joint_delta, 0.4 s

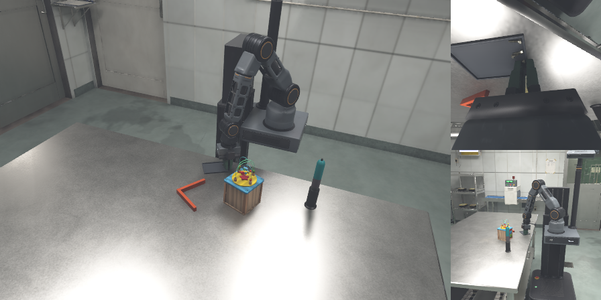R joints 119 34 130 15 14 -79, -94 -303 20, 4 -6 -100, 82 58 -1, 7. Torso joints 480. Base. Camera 270 -1441 872, -27 80 -54, 94 35 5

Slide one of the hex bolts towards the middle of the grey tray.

R500502499500499498493
